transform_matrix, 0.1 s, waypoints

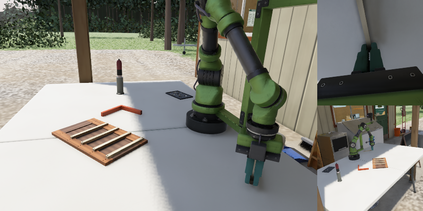R 49 382 28, 1 0 -100, -77 63 0, 8. Camera 393 787 382, -22 -92 -33, -97 22 2
matrix: -0.633 -0.774 0.006 0.049 -0.774 0.633 0.004 0.382 -0.007 -0.002 -1.000 0.028; gripper: 0.008

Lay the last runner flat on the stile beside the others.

matrix: -0.637 -0.771 0.006 0.068 -0.771 0.637 0.001 0.381 -0.004 -0.004 -1.000 0.043; gripper: 0.000
